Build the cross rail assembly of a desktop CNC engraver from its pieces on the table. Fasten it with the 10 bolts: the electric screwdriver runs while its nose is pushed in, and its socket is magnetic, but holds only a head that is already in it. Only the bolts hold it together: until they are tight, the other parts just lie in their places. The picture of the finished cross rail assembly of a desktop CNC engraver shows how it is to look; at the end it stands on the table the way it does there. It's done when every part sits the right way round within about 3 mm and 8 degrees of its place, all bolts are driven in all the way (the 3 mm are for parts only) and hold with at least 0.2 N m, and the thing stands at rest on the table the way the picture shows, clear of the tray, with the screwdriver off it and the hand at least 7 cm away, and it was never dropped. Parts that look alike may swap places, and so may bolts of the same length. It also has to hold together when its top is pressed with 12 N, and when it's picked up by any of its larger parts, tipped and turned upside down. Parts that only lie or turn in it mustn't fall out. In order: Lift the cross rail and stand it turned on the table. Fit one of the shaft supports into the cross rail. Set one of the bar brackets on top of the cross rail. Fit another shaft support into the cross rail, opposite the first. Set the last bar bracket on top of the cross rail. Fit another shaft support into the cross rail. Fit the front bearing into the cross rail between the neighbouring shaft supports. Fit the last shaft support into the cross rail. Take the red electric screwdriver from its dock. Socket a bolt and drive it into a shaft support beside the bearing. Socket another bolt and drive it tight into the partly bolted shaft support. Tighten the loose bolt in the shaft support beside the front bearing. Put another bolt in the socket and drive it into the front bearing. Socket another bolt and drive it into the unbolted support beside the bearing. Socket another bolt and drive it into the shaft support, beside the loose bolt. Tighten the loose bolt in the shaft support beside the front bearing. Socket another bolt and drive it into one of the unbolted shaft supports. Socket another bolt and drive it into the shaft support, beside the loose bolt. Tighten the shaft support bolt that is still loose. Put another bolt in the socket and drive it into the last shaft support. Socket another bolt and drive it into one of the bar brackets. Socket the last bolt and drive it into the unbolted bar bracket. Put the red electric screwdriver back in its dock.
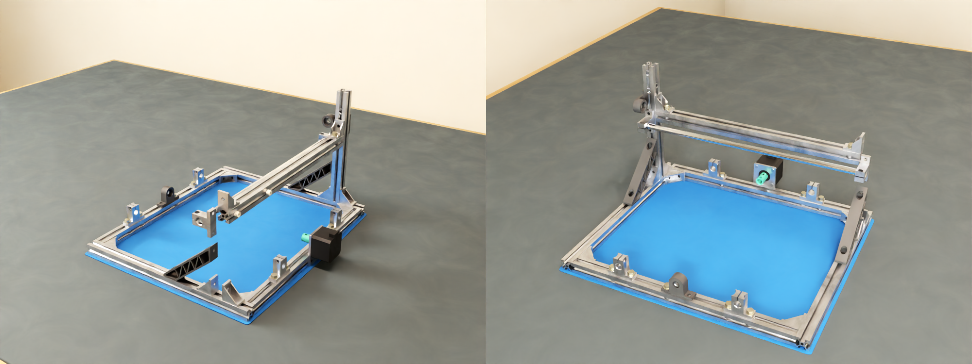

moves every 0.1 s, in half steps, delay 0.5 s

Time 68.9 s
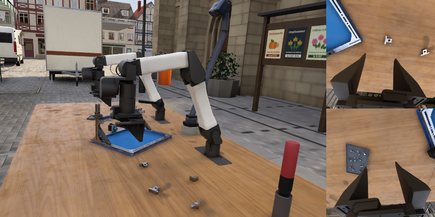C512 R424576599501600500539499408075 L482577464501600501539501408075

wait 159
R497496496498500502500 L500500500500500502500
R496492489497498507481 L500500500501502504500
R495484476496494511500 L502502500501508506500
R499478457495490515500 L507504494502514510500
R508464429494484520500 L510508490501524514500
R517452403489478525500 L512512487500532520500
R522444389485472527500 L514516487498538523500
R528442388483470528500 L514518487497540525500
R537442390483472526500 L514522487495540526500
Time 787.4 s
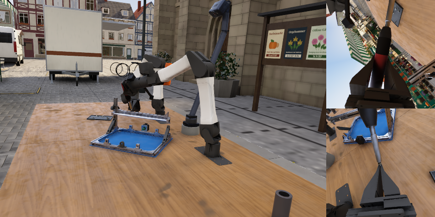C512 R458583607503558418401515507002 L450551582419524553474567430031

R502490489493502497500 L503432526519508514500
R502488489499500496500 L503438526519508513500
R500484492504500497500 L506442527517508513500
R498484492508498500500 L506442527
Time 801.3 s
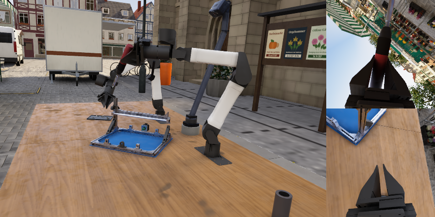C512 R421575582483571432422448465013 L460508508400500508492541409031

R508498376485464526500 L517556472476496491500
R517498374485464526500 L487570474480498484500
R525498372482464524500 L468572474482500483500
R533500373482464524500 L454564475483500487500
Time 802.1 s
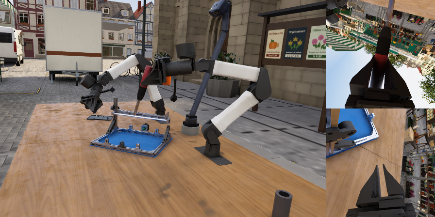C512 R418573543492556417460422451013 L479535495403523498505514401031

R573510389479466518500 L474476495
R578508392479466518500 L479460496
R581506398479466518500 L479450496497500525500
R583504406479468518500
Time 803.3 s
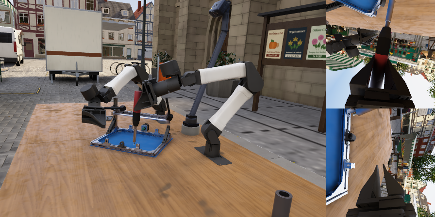C512 R445573493524527407511404475013 L474556491408538496506503400031

R700566439
hold
hold
hold
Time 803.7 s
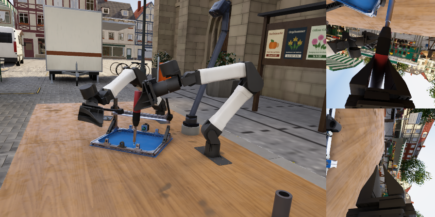C512 R446569487527518405522403488013 L474556491408538496506503400031

hold
hold
R481538508505502497500
R459528510
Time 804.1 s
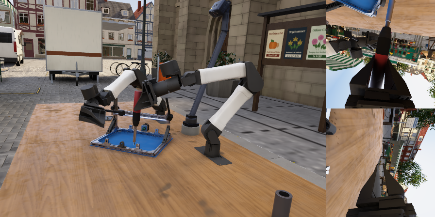C512 R450569484529517406524403490013 L474556491408538496506503400031

R448512515502510500500
R438490519498512502500
R427472521496514503500
R418452521493516506500
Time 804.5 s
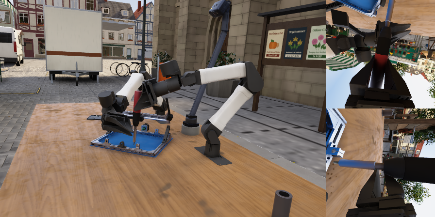C512 R476574477546518413524403492013 L474556491408538496505503400031

R432446516491514506500
R455452509
hold
hold
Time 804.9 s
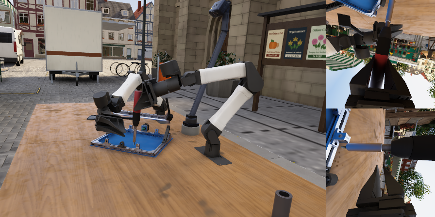C512 R465575480540518410523403490013 L474556491408538496506503400031

hold
hold
hold
hold
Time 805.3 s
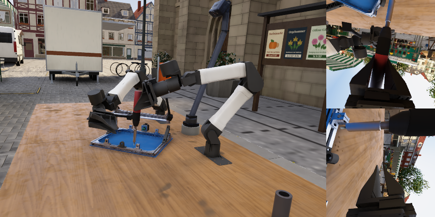C512 R458573481535518408523403490013 L474556491408538496506503400031

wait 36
L481444498
hold
hold
hold
hold
hold
hold
hold
hold
hold
hold
hold
hold
R475464505495506503500
hold
hold
hold
hold
hold
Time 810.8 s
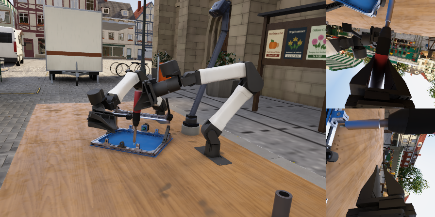C512 R458572482535518408523403490013 L474556491408538496506503400031

hold
hold
hold
hold
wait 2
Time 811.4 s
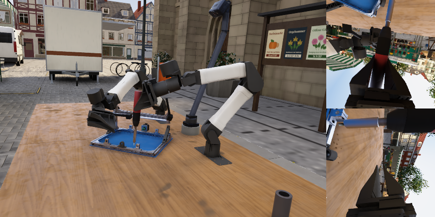C512 R457572482534517408524403490013 L474556491408538496506503400031

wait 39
R484474503
R498492502498500500500
R516512501504496497500
R530526498505494497500
R538534496507492494500
R549538492507490494500
R557542490509490494500
R557544490509490494500
R549542492509490494500
R536536497
R524528499
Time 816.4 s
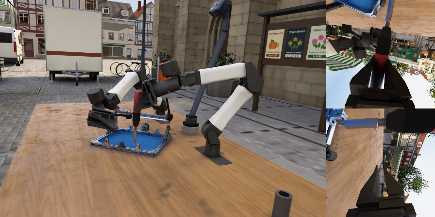C512 R460572481536518409523403491013 L474556491408538496506503400031

hold
hold
R506520501
hold
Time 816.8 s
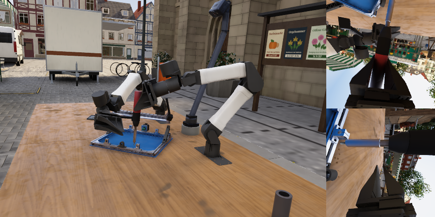C512 R469575479542519411523403490013 L474556491408538496506503400031

hold
hold
hold
hold
